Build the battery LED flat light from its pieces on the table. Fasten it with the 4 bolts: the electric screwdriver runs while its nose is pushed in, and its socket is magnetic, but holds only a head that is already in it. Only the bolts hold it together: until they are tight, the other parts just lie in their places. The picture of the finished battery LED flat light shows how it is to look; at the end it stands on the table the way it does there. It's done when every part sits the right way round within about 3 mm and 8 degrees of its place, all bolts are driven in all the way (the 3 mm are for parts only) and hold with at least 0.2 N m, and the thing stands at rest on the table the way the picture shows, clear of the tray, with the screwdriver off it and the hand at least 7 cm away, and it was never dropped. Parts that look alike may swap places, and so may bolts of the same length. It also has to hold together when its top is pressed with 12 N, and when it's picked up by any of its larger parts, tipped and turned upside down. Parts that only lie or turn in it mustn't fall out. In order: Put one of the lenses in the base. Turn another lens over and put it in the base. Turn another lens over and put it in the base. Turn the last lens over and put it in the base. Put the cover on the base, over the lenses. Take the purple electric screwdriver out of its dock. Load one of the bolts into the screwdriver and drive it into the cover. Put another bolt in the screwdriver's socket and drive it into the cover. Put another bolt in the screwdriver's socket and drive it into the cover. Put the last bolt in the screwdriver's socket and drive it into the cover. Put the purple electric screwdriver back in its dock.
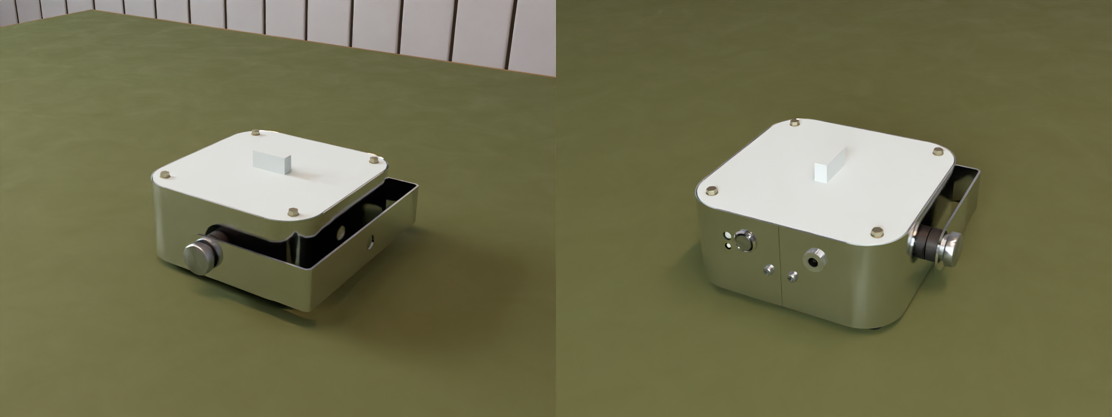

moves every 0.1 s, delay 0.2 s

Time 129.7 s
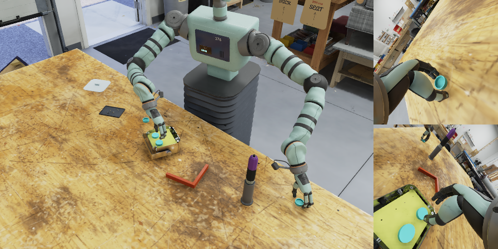C538 R471732533499600502552502415039t513514604i520565606m505565605e438698622 L606755457501600501453500588044t513489605i520432605m506433605e627675539

hold
Lt500498500i500502500m500502500
Lt500495500i500505500m500505500
hold
Lt500495500i500505500m500505500
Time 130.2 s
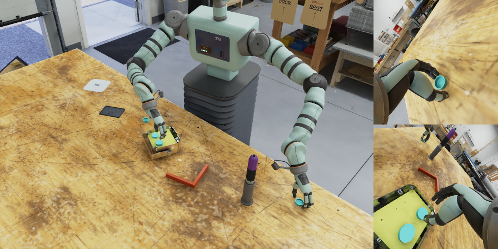C538 R471732533499600502552502415039t513514604i520565606m505565605e438698622 L606755457501600501453499588043t513489605i520433605m506434605e627675539

L500499501t500495500i500505500m500505500
Lt500495500m500505500
Lt500495500i500505500m500505500
Lt500494500i500505500m500505500
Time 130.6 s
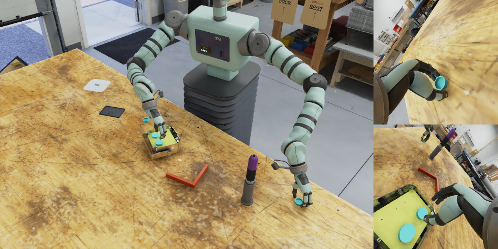C538 R471732533499600502552502415039t513514604i520565606m505565605e438698622 L606754457501600501453499588034t512487605i520440605m506440605e627675539

Lt500494500m500505500
Lt500496500i500505500m500505500
Lt500495499i500501500m500501500
Lt501491498i500502499m499502499
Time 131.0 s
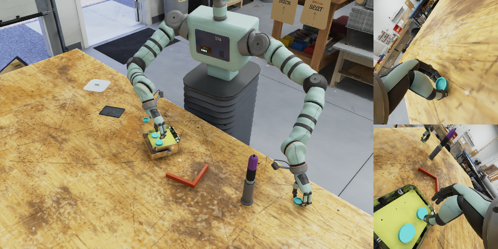C538 R471732533499600502552502415039t513514604i520565606m505565605e438698622 L606754457501600501453499588028t512486605i520444606m506446606e627675539

Lt501486497i500503498m499503498
Li499505499m499504498
Lt501487498i499506499m500505498
hold
hold
